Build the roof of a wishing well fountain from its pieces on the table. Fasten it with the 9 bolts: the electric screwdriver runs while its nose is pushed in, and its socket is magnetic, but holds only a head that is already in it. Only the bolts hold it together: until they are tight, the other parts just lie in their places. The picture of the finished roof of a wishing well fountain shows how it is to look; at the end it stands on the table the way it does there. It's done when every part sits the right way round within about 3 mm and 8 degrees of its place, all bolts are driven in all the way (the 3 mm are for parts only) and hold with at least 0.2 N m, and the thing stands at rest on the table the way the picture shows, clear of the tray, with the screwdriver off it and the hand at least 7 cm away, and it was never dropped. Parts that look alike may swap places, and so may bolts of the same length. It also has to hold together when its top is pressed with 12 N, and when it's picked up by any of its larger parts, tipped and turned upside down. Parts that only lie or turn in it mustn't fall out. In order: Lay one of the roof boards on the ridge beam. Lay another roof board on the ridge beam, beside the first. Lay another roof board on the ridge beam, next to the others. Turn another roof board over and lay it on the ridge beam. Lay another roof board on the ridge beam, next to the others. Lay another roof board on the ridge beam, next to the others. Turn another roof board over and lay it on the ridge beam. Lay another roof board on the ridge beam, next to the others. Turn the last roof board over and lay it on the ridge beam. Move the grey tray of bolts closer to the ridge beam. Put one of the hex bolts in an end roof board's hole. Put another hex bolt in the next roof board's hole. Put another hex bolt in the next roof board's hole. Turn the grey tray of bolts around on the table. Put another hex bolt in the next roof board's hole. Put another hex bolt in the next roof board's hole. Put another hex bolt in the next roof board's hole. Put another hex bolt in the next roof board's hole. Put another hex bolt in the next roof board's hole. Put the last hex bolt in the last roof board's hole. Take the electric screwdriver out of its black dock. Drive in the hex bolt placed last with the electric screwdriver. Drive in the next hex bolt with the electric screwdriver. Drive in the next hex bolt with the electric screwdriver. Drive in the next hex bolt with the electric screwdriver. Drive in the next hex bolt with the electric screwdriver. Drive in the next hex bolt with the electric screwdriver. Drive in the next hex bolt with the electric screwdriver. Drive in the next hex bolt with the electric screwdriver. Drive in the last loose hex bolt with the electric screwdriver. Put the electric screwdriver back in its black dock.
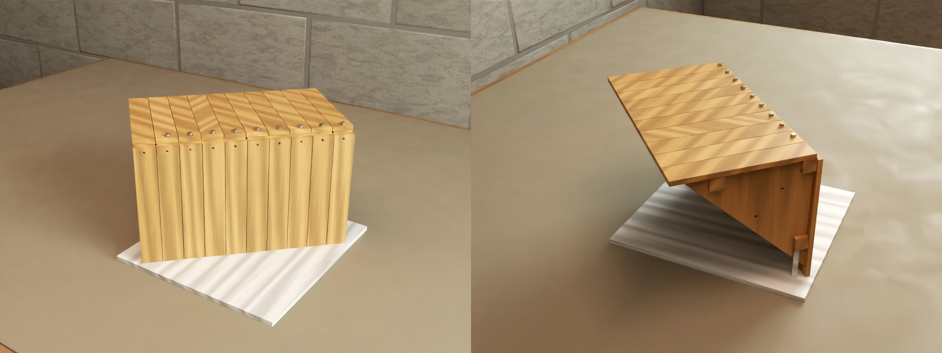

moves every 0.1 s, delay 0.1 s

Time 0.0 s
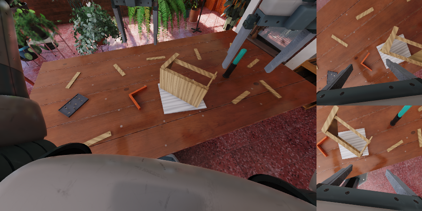C559 R574560323500600500599500484128e641531290 L479564373500600500599500484128e403508337

R499499499 L499499499
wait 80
R500498499 L500498499
R500492499 L500492499e502494501
R500483499e500485501 L500483499e502485501
R499474498e500475501 L500474498e501476501
R499469498e500471501 L499469498e501471502
